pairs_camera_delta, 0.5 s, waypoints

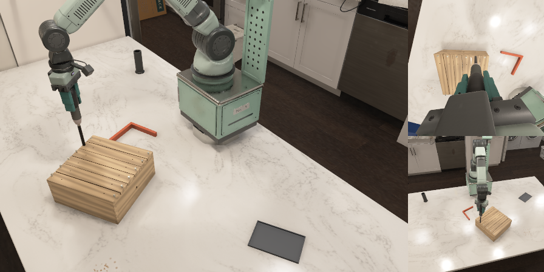R -411 -102 1159, 2 78 62, 16 -61 77, 34. Camera 913, 0 -78 -62

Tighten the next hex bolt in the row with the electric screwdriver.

position x=+0 y=+4 z=+3 rotation rx=-0.1 ry=-0.1 rz=+0.2 grip=-34
